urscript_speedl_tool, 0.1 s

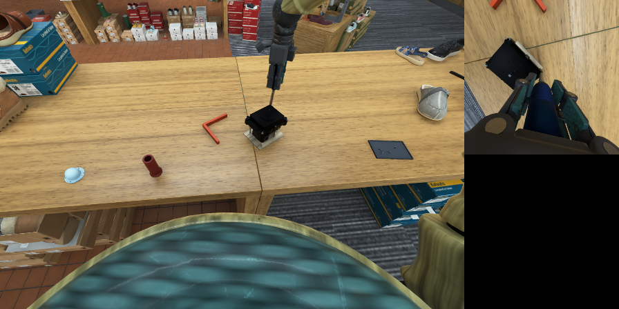R 167 433 667, 3 100 1, 41 -2 91, 32. Base. Camera 654, 0 81 59, 100 0 0

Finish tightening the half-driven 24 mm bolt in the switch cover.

speedl(in_tool([-0.003, 0.011, 0.004, 0.00, 0.00, 0.00]), a=5)
rq_move(255)
set_base([0.000, 0.000, 0.00])
